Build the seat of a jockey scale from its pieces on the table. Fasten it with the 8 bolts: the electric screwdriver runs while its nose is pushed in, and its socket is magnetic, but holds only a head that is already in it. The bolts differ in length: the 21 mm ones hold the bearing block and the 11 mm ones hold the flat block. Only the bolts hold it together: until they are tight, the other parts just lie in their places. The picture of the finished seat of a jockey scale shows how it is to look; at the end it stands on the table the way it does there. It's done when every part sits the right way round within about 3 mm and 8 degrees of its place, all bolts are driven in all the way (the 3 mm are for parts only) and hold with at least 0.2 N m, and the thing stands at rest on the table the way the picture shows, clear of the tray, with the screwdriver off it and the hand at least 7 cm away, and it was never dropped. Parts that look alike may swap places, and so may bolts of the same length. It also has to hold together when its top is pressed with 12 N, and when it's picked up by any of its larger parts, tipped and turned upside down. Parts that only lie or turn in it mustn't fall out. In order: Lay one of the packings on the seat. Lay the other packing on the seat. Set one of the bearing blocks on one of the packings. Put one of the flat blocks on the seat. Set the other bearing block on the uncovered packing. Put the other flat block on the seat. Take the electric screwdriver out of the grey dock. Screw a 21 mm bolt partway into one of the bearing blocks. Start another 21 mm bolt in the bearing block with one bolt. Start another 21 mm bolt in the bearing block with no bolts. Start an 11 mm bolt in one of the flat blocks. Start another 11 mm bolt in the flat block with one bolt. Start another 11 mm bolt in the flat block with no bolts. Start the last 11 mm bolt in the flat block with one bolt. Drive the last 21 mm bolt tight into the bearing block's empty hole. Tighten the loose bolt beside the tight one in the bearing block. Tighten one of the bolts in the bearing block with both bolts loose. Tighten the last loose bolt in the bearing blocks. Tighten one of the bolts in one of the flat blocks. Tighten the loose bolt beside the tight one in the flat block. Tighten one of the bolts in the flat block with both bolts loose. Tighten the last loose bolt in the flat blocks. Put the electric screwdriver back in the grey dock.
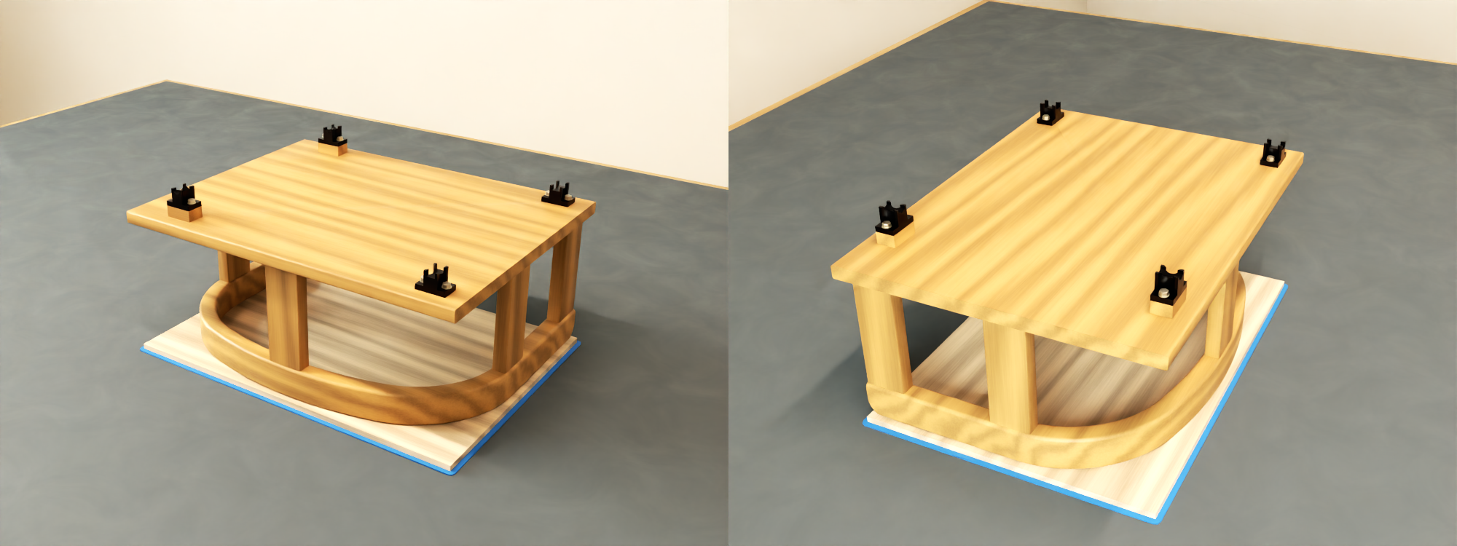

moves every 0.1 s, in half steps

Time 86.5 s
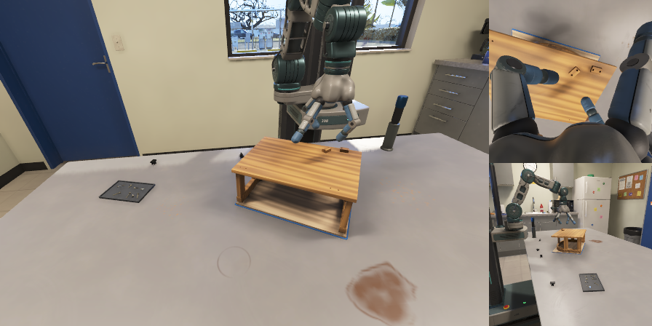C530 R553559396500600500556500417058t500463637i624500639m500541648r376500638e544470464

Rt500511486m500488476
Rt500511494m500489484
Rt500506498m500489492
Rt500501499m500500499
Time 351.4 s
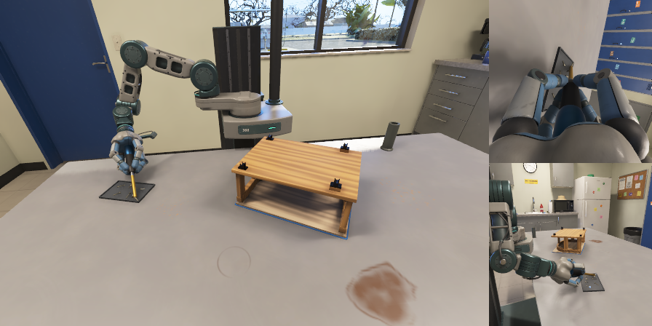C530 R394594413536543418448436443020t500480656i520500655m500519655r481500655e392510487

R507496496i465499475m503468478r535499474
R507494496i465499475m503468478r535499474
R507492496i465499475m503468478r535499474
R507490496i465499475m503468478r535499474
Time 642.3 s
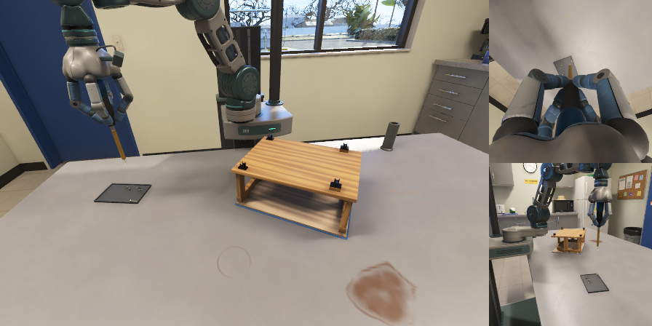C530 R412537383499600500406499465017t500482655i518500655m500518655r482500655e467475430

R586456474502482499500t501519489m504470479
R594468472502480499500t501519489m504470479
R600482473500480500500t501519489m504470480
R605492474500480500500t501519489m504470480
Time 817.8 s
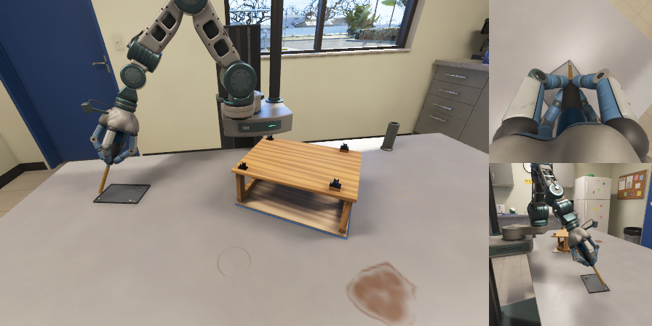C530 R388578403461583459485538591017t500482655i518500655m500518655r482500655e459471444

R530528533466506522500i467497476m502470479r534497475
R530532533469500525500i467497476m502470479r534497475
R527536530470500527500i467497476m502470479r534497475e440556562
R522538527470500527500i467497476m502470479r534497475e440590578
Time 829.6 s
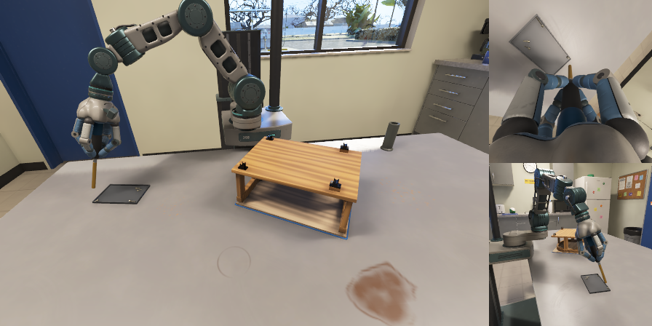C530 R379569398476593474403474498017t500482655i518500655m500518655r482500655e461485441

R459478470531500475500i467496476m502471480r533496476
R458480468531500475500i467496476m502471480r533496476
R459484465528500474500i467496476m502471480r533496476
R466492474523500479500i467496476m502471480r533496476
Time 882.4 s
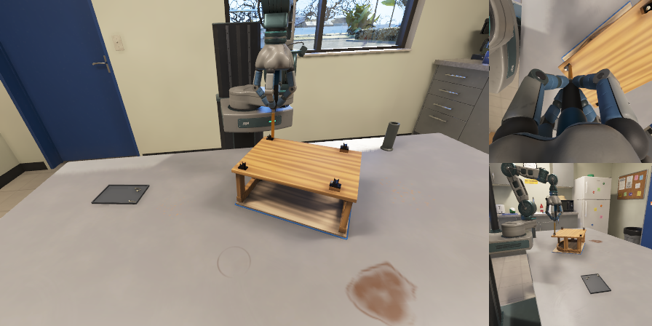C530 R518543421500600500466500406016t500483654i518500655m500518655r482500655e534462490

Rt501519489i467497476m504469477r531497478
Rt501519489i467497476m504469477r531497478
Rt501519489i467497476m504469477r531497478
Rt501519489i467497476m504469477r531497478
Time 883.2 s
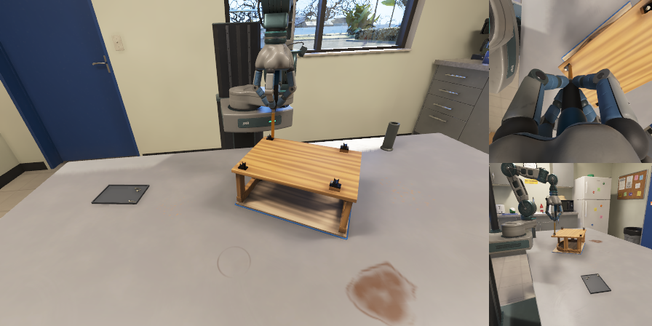C530 R518543421500600500466500406016t500483654i518500655m500518655r482500655e534462490

R501498502t501519489i467497477m504469477r531497478
Rt501519489i467497476m504469477r531497478
Rt501519489i467497476m504469477r531497478
R496498501t501519489i467497476m504469477r531497478
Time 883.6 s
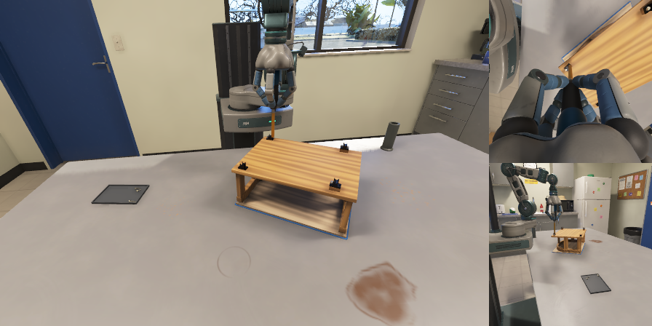C530 R518543422500600500466500406016t500483654i518500655m500518655r482500655e534463490

R496498499t501519489i467497476m504469477r531497478
Rt501519489i467497476m504469477r531497478
R499498496t501519489i467497476m504469477r531497478
R501498496t501519489i467497476m504469477r531497478
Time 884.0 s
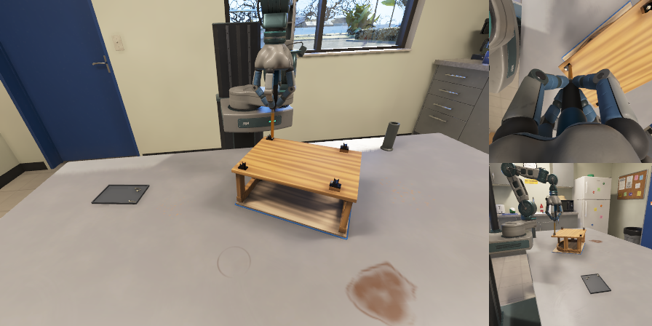C530 R517543421500600500466500406016t500483654i518500655m500518655r482500655e534462490

R501498498t501519489i467497476m504469477r531497478
R502498501t501519489i467497476m504469477r531497478
R503498503t501519489i467497477m504469477r531497478
R502498506t501519489i467497477m504469477r531497478
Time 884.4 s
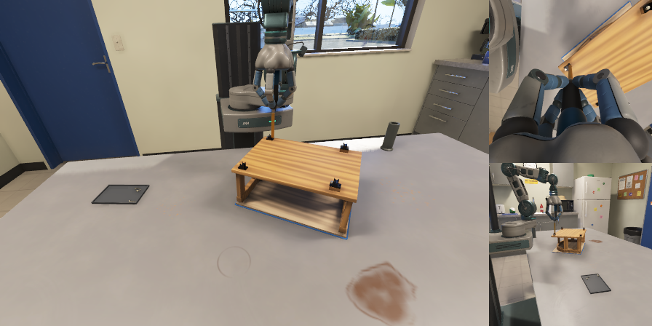C530 R518543421500600500466500406016t500483654i518500655m500518655r482500655e534462490

R497498505t501519489i467497477m504469477r531497478
R495498504t501519489i467497476m504469477r531497478
R496500499t501519489i467497476m504469477r531497478
R497500497t501519489i467497476m504469477r531497478
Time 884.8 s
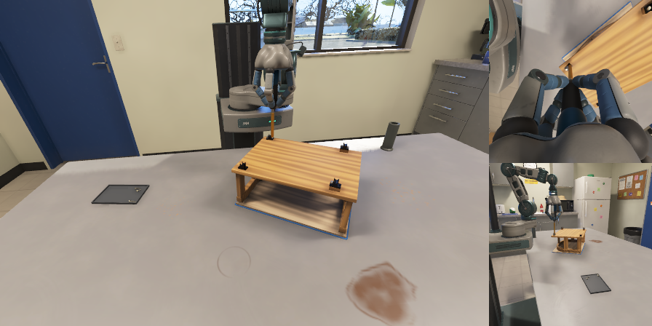C530 R517543422500600500466500406016t500483654i518500655m500518655r482500655e534463490

R498498494t501519489i467497476m504469477r531497478
R500498494t501519489i467497476m504469477r531497478
R503498497t501519489i467497476m504469477r531497478
R507498502t501519489i467497476m504469477r531497478
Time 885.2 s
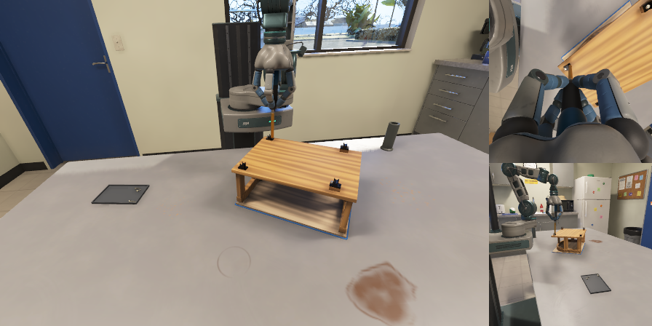C530 R517543421500600500466500406016t500483654i518500655m500518655r482500655e533462489

R503500503t501519489i467497476m504469477r531497478
R499500502t501519489i467497477m504469477r531497478
Rt501519489i467497477m504469477r531497478
R498500501t501519489i467497476m504469477r531497478
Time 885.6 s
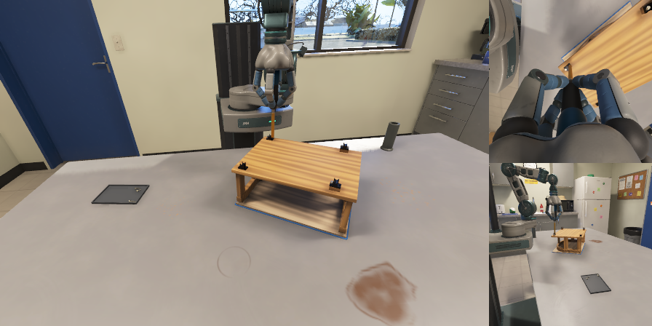C530 R518543421500600500466500406016t500483654i518500655m500518655r482500655e534462490

Rt501519489i467497476m504469477r531497478
Rt501519489i467497476m504469477r531497478
Rt501519489i467497476m504469477r531497478
Rt501519489i467497476m504469477r531497478
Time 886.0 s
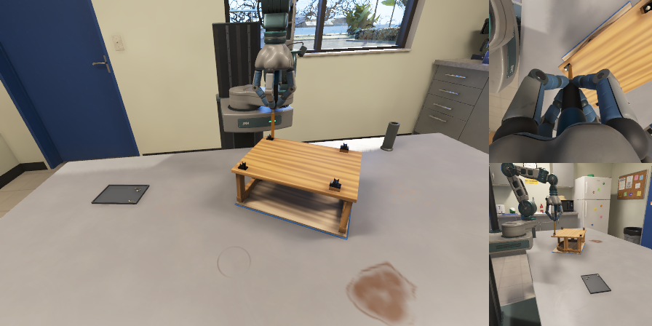C530 R517543421500600500466500406016t500483654i518500655m500518655r482500655e534463490

R500498500t501519489i467497476m504469477r531497478
R500494500t501519489i467497476m504469477r531497478
R500492500t501519489i467497477m504469477r531497478
Rt501519489i467497477m504469477r531497478
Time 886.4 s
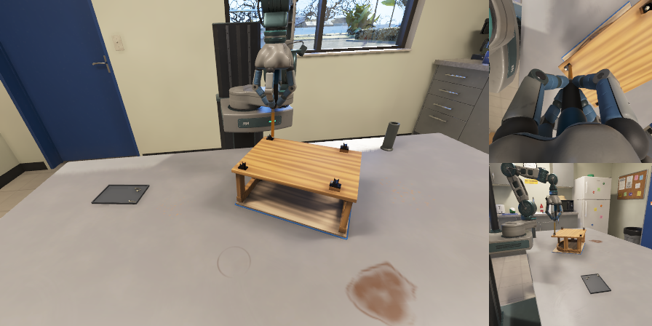C530 R517542421500600500466500406016t500483654i518500655m500518655r482500655e534463490

Rt501519489i467497476m504469477r531497478
Rt501519489i467497476m504469477r531497478
R498498501t501519489i467497476m504469477r531497478
Rt501519489i467497477m504469477r531497478
Rt501519489i467497477m504469477r531497478
Rt501519489i467497476m504469477r531497478
R500500500t501519489i467497476m504468477r531497478
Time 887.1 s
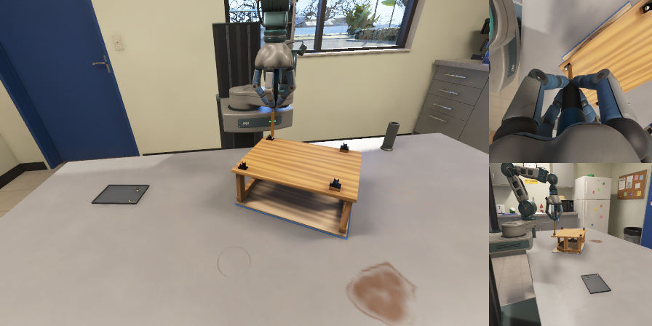C530 R517542421500600500466500406016t500483654i518500655m500518655r482500655e534463490

R500502500t501519489i467497476m504468477r531497478
R498504501t501519489i467497477m504469477r531497478
R498504501t501519489i467497477m504469477r531497478
Rt501519489i467497477m504469477r531497478
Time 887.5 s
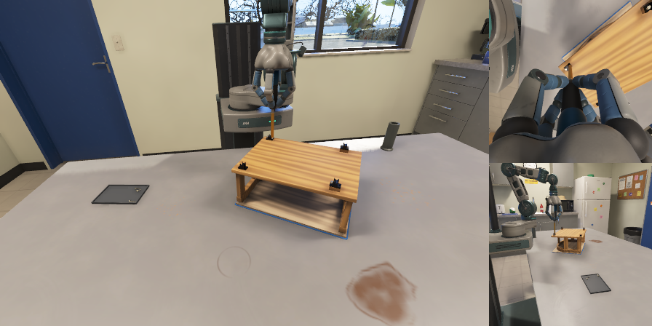C530 R517543421500600500466500406016t500483654i518500655m500518655r482500655e534463490

R500500500t501519489i467497476m504469477r531497478
Rt501519489i467497476m504469477r531497478
Rt501519489i467497476m504468477r531497478
Rt501519489i467497477m504468477r531497478
Rt501519489i467497477m504468477r531497478
Rt501519489i467497477m504469477r531497478
Rt501519489i467497477m504469477r531497478
R501500498t501519489i467497476m504468477r531497478
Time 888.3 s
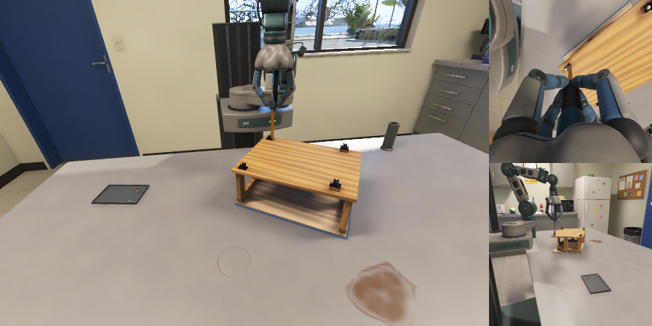C530 R517543421500600500466500406016t500483654i518500655m500518655r482500655e534463490

Rt501519489i467497476m504468477r531497478
R500500500t501519489i467497477m504468477r531497478
Rt501519489i467497477m504468477r531497478
R499498502t501519489i467497477m504468477r531497478
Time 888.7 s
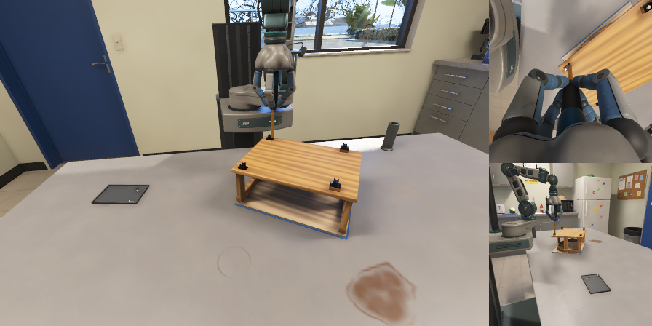C530 R517543421500600500466500406016t500483654i518500655m500518655r482500655e534463490

R496498501t501519489i467497477m504468477r531497478
Rt501519489i467497476m504468477r531497478
R498500499t501519489i467497476m504468477r531497478
R499500496t501519489i467497477m504468477r531497478
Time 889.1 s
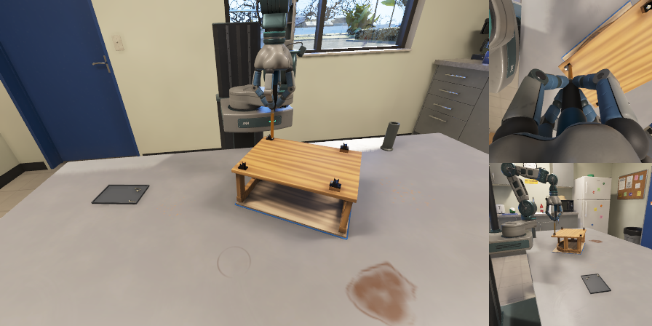C530 R517543421500600500466500406016t500483654i518500655m500518655r482500655e534463490

R501498498t501519489i467497477m504469477r531497478
R504498499t501519489i467497477m504469477r531497478
R505500503t501519489i467497477m504468477r531497478
R501500504t501519489i467497477m504468477r531497478
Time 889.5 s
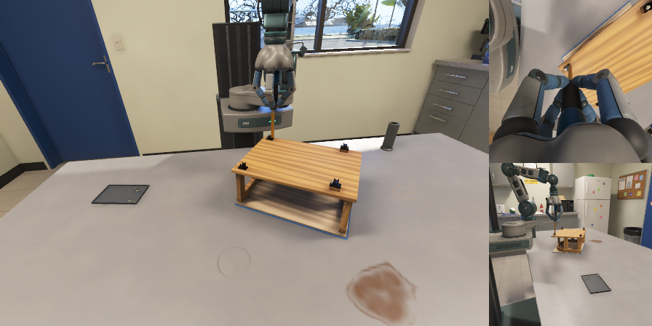C530 R518543421500600500466500406016t500483654i518500655m500518655r482500655e533462490

R499498504t501519489i468497477m504468477r531497478
R495498505t501519490i467497477m504468477r531497478
R494498502t501519490i467497477m504468477r531497478
R495500497t501519489i467497477m504468477r531497478
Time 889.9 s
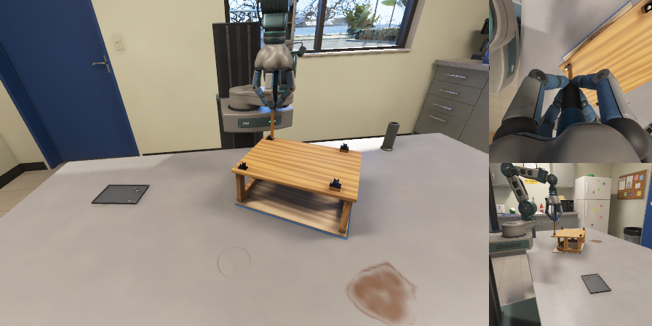C530 R517543422500600500466500406016t500483655i518500655m500518655r482500655e534463491

R496500495t501519489i467497476m504468477r531497478
R499498496t501519489i467497476m504468477r531497478
R503498497t501519489i467497476m504468477r531497478
R506498498t501519489i467497477m504468477r531497478
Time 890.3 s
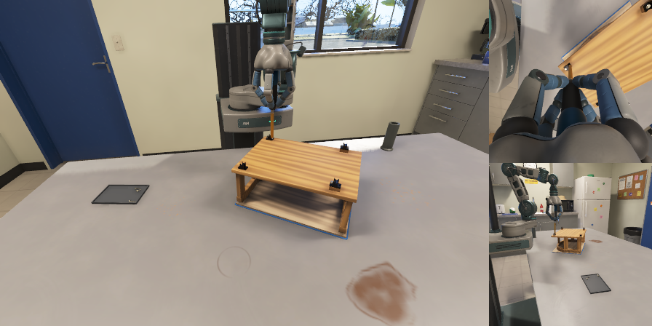C530 R517543421500600500466500406016t500483655i518500655m500518655r482500655e534462489

R502498501t501519489i467497477m504468477r531497478
R499498502t501519489i467497477m504468477r531497478
Rt501519489i467497477m504468477r531497478
Rt501519489i467497477m504468477r531497478
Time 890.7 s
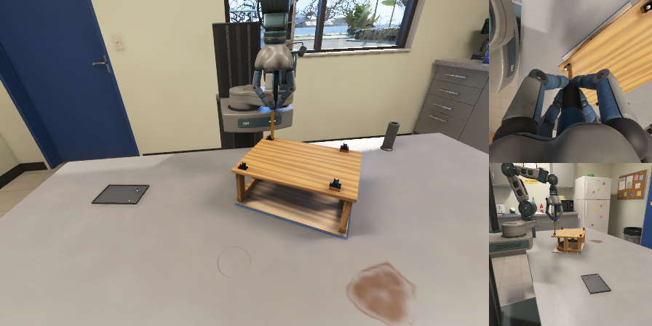C530 R517543421500600500466500406016t500483655i518500655m500518655r482500655e534463490

Rt501519489i467497477m504468477r531497478
Rt501519489i467497477m504468477r531497478
Rt501519489i467497477m504468477r531497478
R498500501t501519489i467497477m504468477r531497478
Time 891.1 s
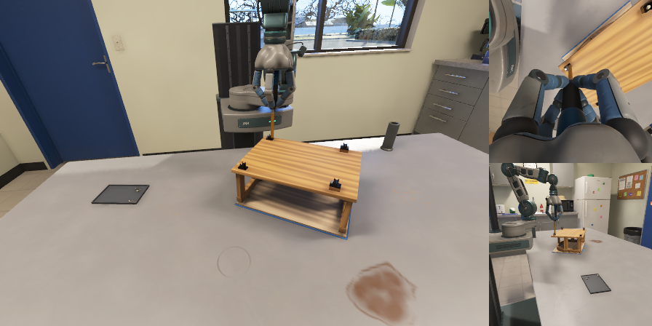C530 R517543421500600500466500406016t500483655i518500655m500518655r482500655e534463490

Rt501519489i467497477m504468477r531497478
Rt501519489i467497476m504468477r531497478
Rt501519488i467497476m504468476r531497478
Rt501519488i467497476m504468476r531497478
Rt501519489i467497477m504468477r531497478
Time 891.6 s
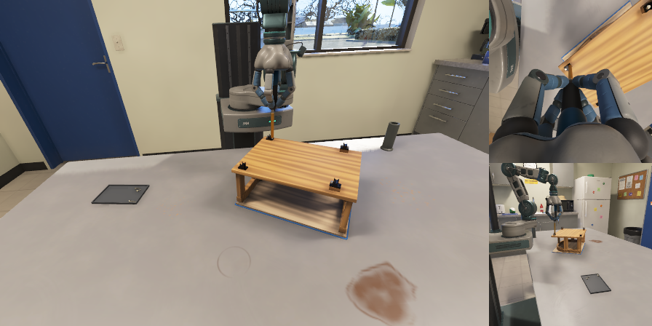C530 R517543421500600500466500406016t500483655i518500655m500518655r482500655e534463490

Rt501519489i467497477m504468477r531497478
R500500500t501519489i467497476m504468477r531497478
R500502500t501519489i467497476m504468477r531497478
R500506500t501519489i467497476m504468477r531497478
R500508500t501519489i467497477m504468477r531497479
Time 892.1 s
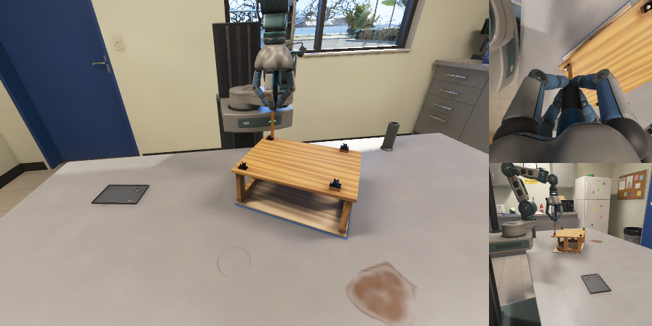C530 R517543421500600500466500406016t500483655i518500655m500518655r482500655e534463490

R500510500t501519489i467497477m504468477r531497479
Rt501519489i467497477m504468477r531497479
Rt501519489i467497476m504468477r531497478
Rt501519489i467497476m504468477r531497478
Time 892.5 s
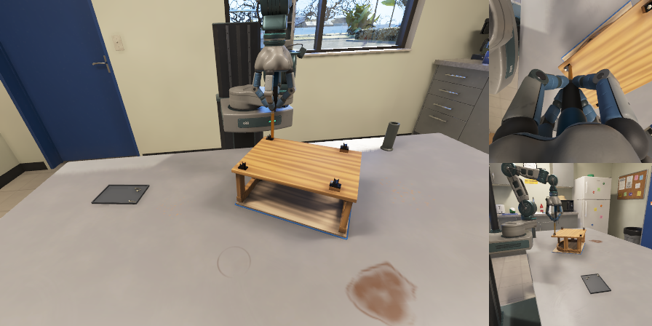C530 R517544421500600500466500406016t500483655i518500655m500518655r482500655e534462489

Rt501519489i467497477m504468477r531497479
Rt501519489i467497477m504468477r531497479
Rt501519489i467497477m504468477r531497479
Rt501519489i467497477m504468477r531497479
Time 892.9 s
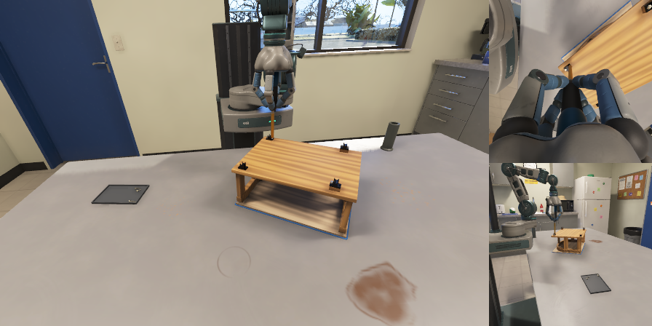C530 R517544421500600500466500406016t500483655i518500655m500518655r482500655e534462490

Rt501519489i467497477m504468477r531497479
Rt501519489i467497477m504468477r531497479
Rt501519489i467497477m504468477r531497479
Rt501519489i467497477m504468477r531497479
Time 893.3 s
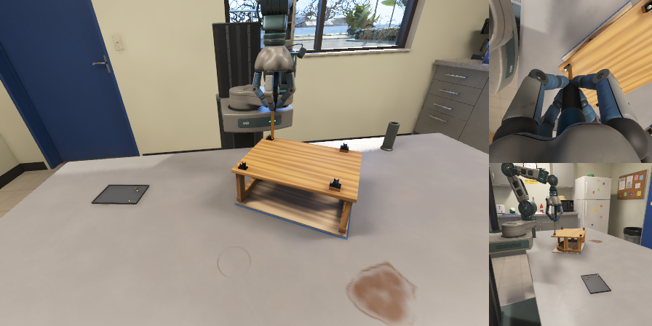C530 R517544421500600500466500406016t500483655i518500655m500518655r482500655e534462490

Rt501519489i467497477m504468477r531497479
Rt501519489i467497477m504468477r531497479
Rt501519489i467497477m504468477r531497479
Rt501519489i467497477m504468477r531497479
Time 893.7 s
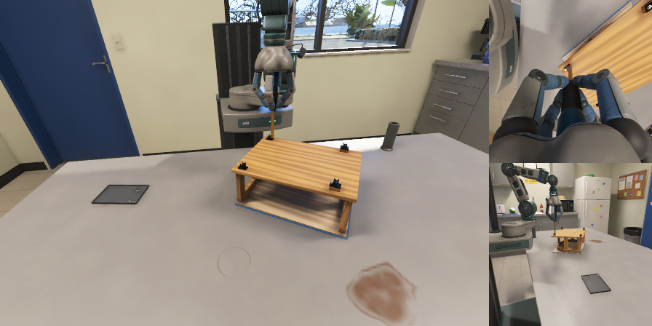C530 R517544421500600500466500406016t500483655i518500655m500518655r482500655e534462490

Rt501519489i467497477m504468477r531497479
R500500500t501519489i467497477m504468477r531497479
R500494500t501519489i467497477m504468477r531497479
R502486501t501519489i468497477m504468477r531497479
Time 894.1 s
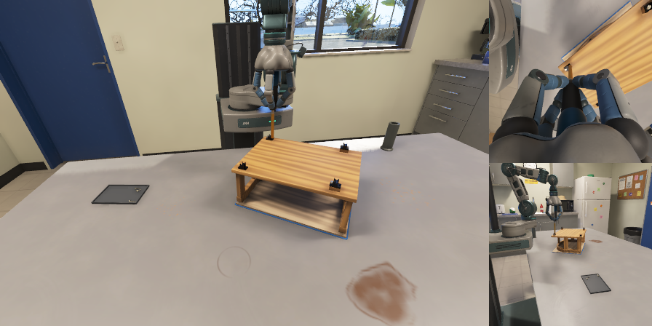C530 R517543421500600500466500406016t500483655i518500655m500518655r482500655e534463490

R504478501t501519489i467497477m504468477r531497479
R502474499t501519488i467497476m504468476r531497478
R499480498t501519489i467497477m504468477r531497479
Rt501519489i468497477m504468477r531497479
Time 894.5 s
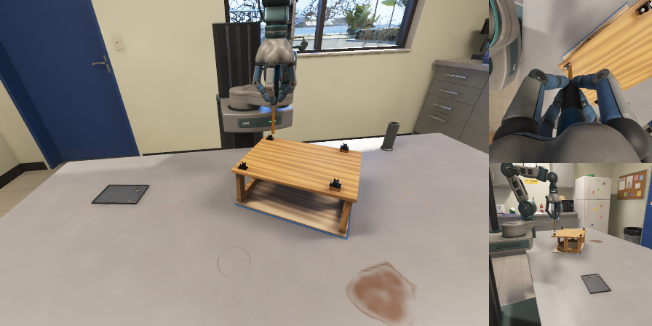C530 R518539421500600500466500406016t500483655i518500655m500518655r482500655e534463491

R500496500t501519489i468497477m504468477r531497479
Rt501519489i468497477m504468477r531497479
Rt501519489i467497477m504468477r531497479
Rt501519489i467497477m504468477r531497479
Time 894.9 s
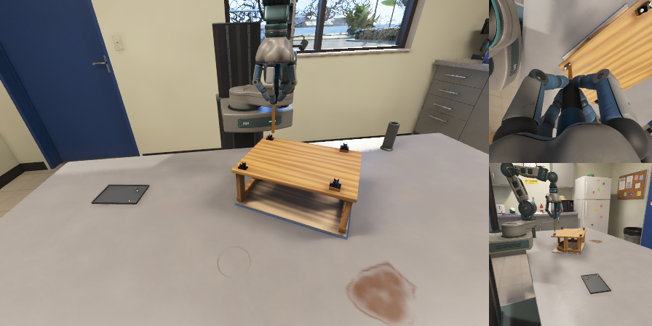C530 R518539421500600500466500406016t500483655i518500655m500518655r482500655e534463491

Rt501519489i468497477m504468477r531497479
Rt501519488i468497476m504468476r531497478
Rt501519489i468497477m504468477r531497479
Rt501519489i468497477m504468477r531497479
Rt501519489i468497477m504468477r531497479
Rt501519489i468497477m504468477r531497479
Rt501519489i468497477m504468477r531497479
Rt501519489i468497477m504468477r531497479
Rt501519489i468497477m504468477r531497479
Rt501519489i468497477m504468477r531497479
Rt501519489i468497477m504468477r531497479
Rt501519489i468497477m504468477r531497478
Rt501519489i468497477m504468477r531497479
Rt501519489i468497477m504468477r531497479
Rt501519489i468497477m504468477r531497479
Rt501519489i468497477m504468477r531497479
Rt501519489i468497477m504468477r531497479
Rt501519489i468497477m504468477r531497479
Rt501519489i468497477m504468477r531497479
Rt501519489i468497477m504468477r531497479
Rt501519489i468497477m504468477r531497479
Rt501519489i468497477m504468477r531497479
Rt501519489i468497477m504468477r531497479
Rt501519489i468497477m504468477r531497479
Rt501519489i468497477m504468477r531497479
Rt501519489i468497477m504468477r531497479
Rt501519489i468497477m504468477r531497479
Rt501519489i468497477m504468477r531497479
Rt501519489i468497477m504468477r531497479
Rt501519489i468497477m504468477r531497479
Rt501519489i468497477m504468477r531497479
Rt501519489i468497477m504468477r531497479
Rt501519489i468497477m504468477r531497479
Rt501519489i468497477m504468477r531497479
R498498501t501519489i468497477m504468477r531497479
R498496501t501519489i468497477m504468477r531497479
R494494500500502500500t501519489i468497477m504468477r531497479
